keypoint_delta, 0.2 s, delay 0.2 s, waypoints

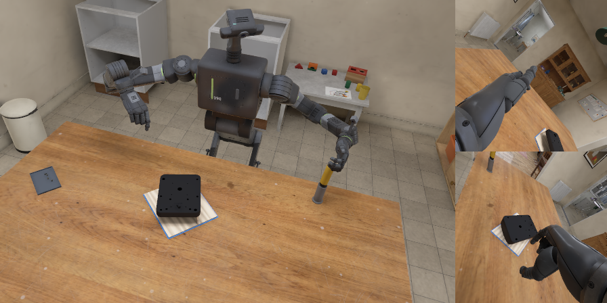R -290 831 1128, 0 100 0, 69 0 -72, 38, tips 15 10 124, 15 83 125, 6 43 74, -10 40 66, -21 39 60. L 439 850 1014, -95 0 -32, -32 0 95, 0, tips 64 -96 80, 23 -80 105, 5 -84 111, -13 -78 106, -31 -68 91. Base. Camera 1126, 5 65 76, 100 -7 0

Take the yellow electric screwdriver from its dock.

R500500499497500505504501499t499500500i499500500m500500500r500500500l500500500 L500559500499502504501502496t500501500i500500500m500501500r500501500l499500500 B500500500
